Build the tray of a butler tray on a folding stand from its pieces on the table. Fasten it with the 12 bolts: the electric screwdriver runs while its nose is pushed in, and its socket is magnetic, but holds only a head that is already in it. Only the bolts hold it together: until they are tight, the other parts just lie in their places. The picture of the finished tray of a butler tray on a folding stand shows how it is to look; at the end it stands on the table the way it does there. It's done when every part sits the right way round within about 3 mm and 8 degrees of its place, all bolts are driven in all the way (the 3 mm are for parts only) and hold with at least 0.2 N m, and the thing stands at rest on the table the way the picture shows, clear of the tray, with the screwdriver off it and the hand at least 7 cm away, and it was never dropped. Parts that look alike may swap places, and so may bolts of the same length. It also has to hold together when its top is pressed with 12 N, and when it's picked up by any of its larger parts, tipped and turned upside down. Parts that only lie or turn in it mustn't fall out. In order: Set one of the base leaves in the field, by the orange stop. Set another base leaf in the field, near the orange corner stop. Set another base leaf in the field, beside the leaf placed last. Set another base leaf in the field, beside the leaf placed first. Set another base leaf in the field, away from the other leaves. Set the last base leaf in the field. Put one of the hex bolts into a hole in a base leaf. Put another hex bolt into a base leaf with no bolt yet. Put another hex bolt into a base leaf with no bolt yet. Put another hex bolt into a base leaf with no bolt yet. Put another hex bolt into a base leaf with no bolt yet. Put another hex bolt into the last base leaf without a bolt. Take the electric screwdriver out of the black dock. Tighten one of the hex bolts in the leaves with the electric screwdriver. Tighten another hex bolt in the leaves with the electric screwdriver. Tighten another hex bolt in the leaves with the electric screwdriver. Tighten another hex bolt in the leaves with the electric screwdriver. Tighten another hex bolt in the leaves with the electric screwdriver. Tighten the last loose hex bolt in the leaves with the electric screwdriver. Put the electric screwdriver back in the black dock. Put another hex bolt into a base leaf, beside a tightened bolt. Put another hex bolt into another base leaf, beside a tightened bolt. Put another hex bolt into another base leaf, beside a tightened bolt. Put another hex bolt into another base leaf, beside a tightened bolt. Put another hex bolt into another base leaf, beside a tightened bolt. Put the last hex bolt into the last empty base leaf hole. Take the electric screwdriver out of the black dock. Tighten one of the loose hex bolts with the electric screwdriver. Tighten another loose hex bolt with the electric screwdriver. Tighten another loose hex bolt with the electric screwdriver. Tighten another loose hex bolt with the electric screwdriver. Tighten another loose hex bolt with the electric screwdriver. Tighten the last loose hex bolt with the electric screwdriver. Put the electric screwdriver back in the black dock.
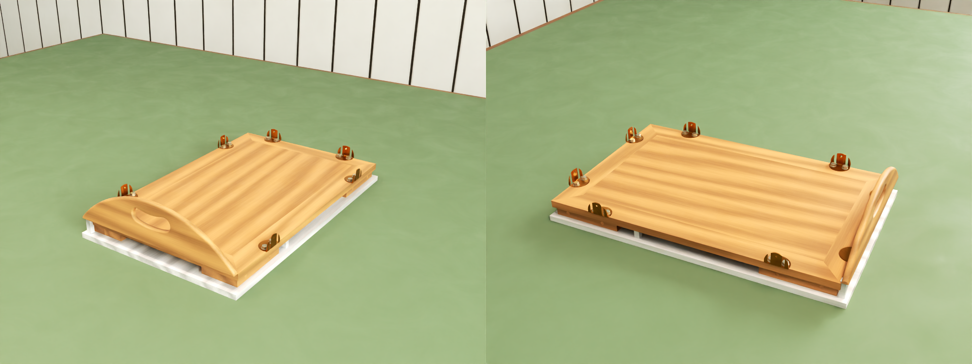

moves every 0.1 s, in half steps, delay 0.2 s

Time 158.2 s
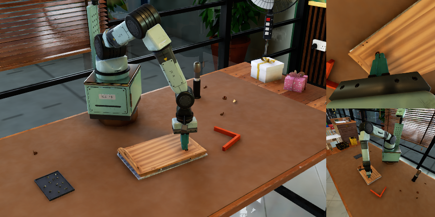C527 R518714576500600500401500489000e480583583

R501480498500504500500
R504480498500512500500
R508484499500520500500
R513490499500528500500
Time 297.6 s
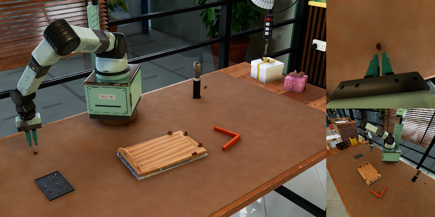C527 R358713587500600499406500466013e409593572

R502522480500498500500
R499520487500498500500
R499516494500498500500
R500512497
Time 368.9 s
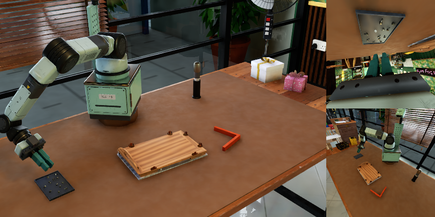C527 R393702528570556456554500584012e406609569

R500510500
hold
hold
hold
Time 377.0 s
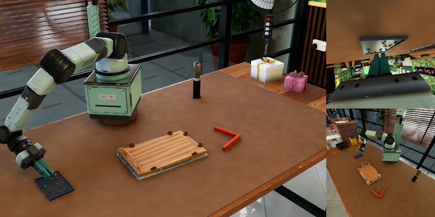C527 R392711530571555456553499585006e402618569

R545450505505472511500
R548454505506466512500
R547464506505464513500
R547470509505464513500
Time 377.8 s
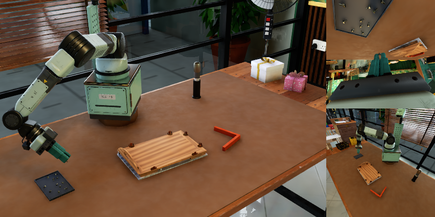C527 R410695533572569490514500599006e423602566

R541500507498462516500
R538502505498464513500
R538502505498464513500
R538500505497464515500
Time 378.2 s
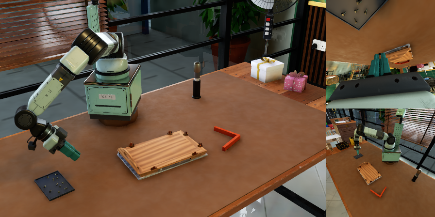C527 R419694535564576508487500599006e434599565

R537498507497464515500
R534498507495464514500
R534498507492464514500
R534498507492464514500
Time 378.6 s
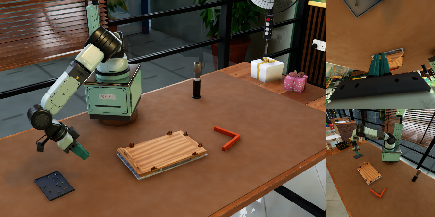C527 R427694536552583522462500592006e445598565

R535498506492464514500
R537500504492464511500e560492516
R537500504490464510500
R535500506490464510500
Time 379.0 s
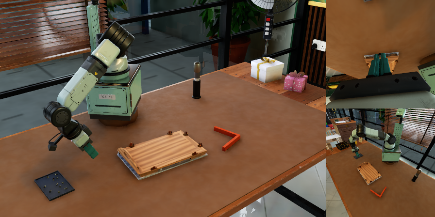C527 R434694537537589528439500579006e457595568

R533500506489464512500
R535500506487464511500
R534500507489464509500
R536498508487464508500
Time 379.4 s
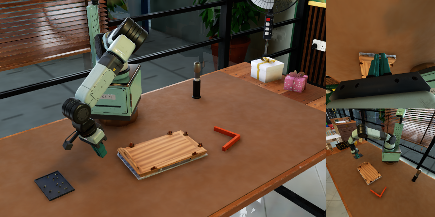C527 R441694538522593529421500561006e469593572

R536500508487464508500
R539500508487464505500
R540500506487464505500
R538500505485464504500
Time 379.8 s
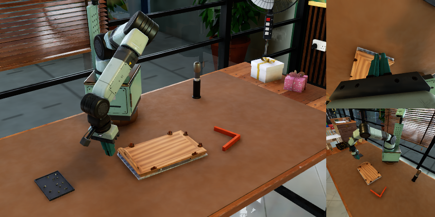C527 R449694540509597524407499538006e479589578

R540498506485464504500
R539498508486466502500
R541500507486464500500
R543502506486464500500
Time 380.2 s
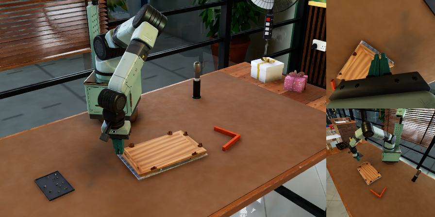C527 R458694541501599514400500510006e488583587

R547502506484464498500
R549504508484464498500
R549508510485464497500
R551516512485466497500
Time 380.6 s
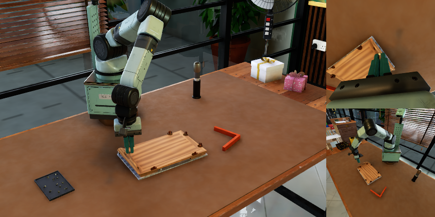C527 R468695543500600503401500483006e491578594

R552526513486466495500
R553536511488468496500
R549542508491476496500
R544548507493482495500
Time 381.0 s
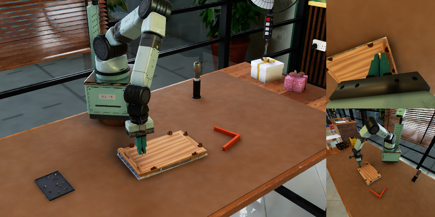C527 R477699545503600494408500462006e491575596

R532544503497490498500
R519532501498496499500
R510522500498498499500
R502516497
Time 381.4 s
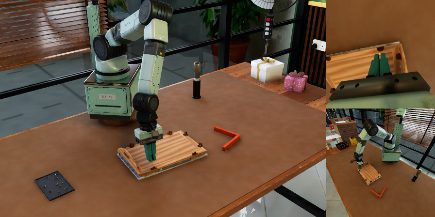C527 R486708546505599490413500451006e492580593

R501508498
hold
R500500500
hold
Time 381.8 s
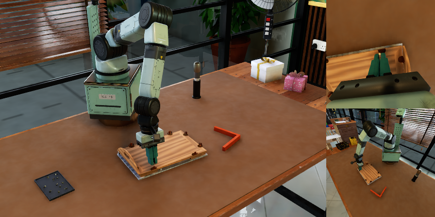C527 R486711546506599490413500451006e492581591

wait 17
R501502498
R501506496
R501508496
R501508498
R501506498
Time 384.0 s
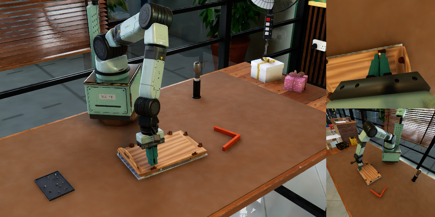C527 R486712545506599490413500451006e492582591

R500506500
R500504500
hold
R501500498
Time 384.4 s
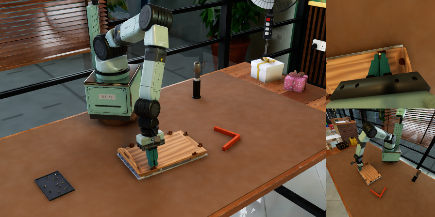C527 R486713545506599490413500451006e492583590

hold
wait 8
R502502501
hold
hold
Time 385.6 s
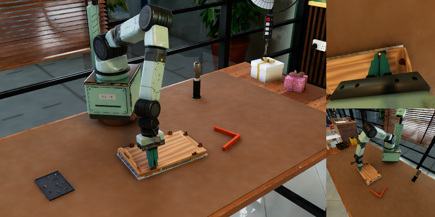C527 R486713545506599490413500451006e492583590

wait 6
R498500499
hold
hold
hold
hold
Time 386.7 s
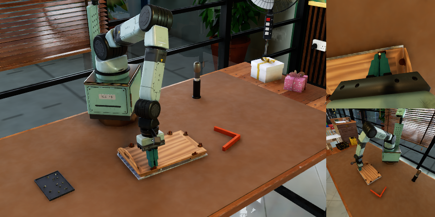C527 R486713545506599490413500451006e492584590

hold
hold
hold
hold
R503500500
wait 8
R498498499
hold
hold
hold
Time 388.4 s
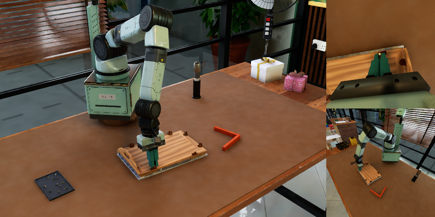C527 R486713545506599490413500451006e492584590

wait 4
R499500502
hold
hold
hold
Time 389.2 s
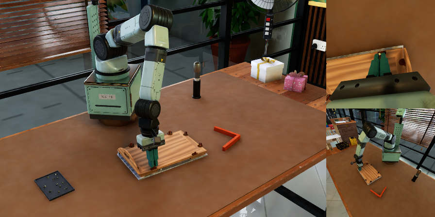C527 R486713545506599490413500451006e492584590

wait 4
R502502501
hold
R500504500
R500504500
R500504500
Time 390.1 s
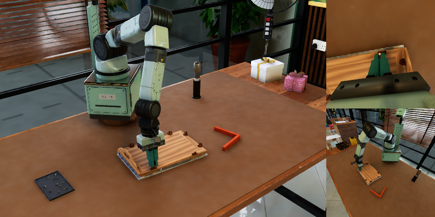C527 R486713545506599490413500451006e492584590

R500504500
R498504499
R500504500
R500504500
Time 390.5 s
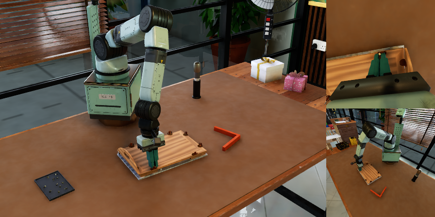C527 R486714545506599490413500451006e492584590

R500506500
hold
R500504500
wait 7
Re509506504
hold
R500504500500500500503
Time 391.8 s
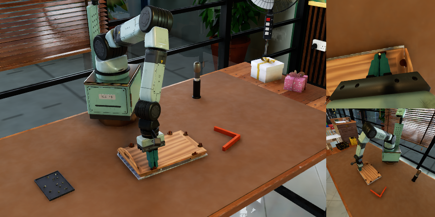C527 R486714545506599490413500451006e492584590

hold
hold
hold
hold
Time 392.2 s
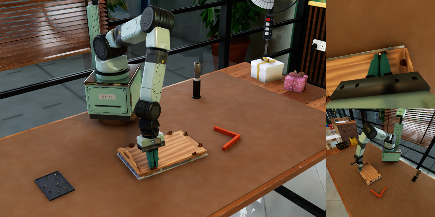C527 R486714545506599490413500451008e493585590

hold
hold
hold
hold
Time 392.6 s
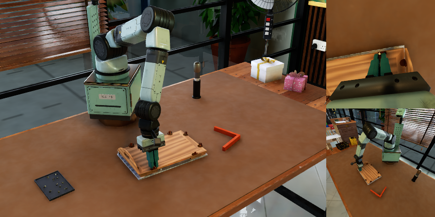C527 R486714545506599490413500451008e493585590

hold
hold
hold
hold
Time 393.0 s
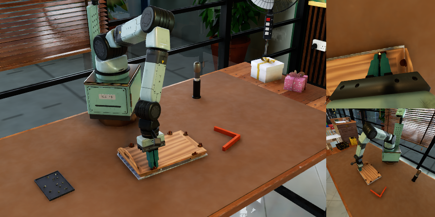C527 R486714545506599490413500451008e493585590

hold
hold
hold
hold
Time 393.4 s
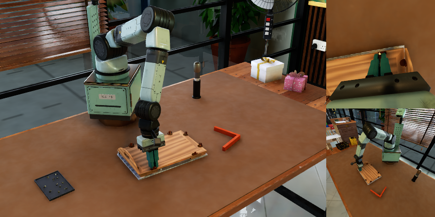C527 R486714545506599490413500451008e493585590

hold
hold
hold
hold
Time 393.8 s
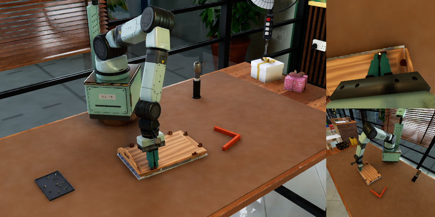C527 R486714545506599490413500451008e493585590

hold
hold
hold
hold
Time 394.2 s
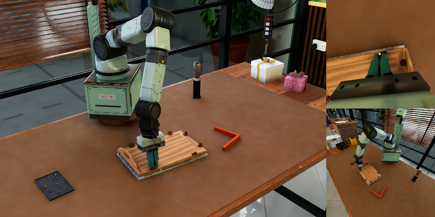C527 R486714545506599490413500451008e493585590

hold
R500502500
R500496500502502501500
R500492500505504503500
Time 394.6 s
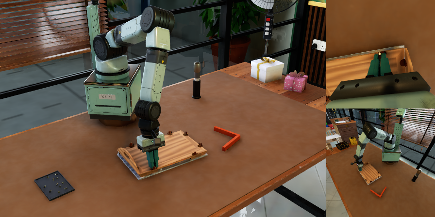C527 R486714545506599490413500451008e493585590

R500492500505504503500
R500492500505504503500
R500494500506504502500
R502496501504504501500
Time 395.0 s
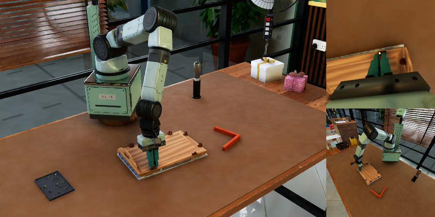C527 R486713545504600493412500453009e496586592

hold
R500500500
hold
R500502500500500500497
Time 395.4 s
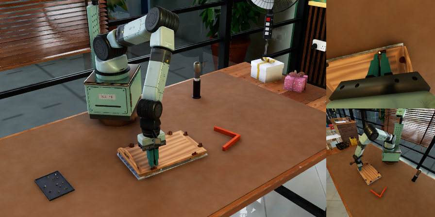C527 R486712545503600495410500455009e498587593

hold
R500502500500500500497
R500500500500500500497
hold
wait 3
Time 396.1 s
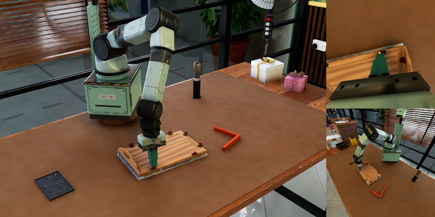C527 R486712545503600495410500456000e498587593

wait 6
R500502500
R500504500
R500506500
hold
R500504500
R500504500
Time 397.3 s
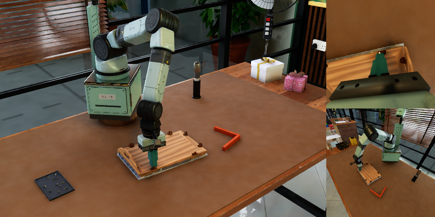C527 R486713545503600495410500455000e498587593

hold
hold
hold
hold
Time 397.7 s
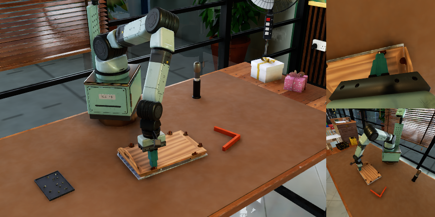C527 R487713545503600495410500455000e498587593

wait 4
Re509508504
hold
hold
R499504502
